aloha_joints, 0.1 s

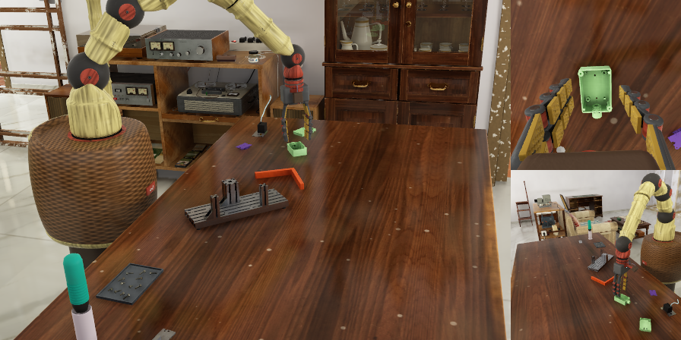R joints -33 37 24 75 -2 42 96, 606 364 72, 3 0 -100, -88 -48 -3, 66. Torso joints 198. Base. Camera 1055 -1627 809, -27 88 -39, 96 27 -4
[-0.572, 0.638, 0.425, 1.308, -0.035, 0.738, 1.668, 0.50, 0.198, 0.000, 0.000, 0.000]

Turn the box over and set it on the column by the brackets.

[-0.572, 0.646, 0.427, 1.304, -0.035, 0.732, 1.668, 0.50, 0.198, 0.000, 0.000, 0.000]
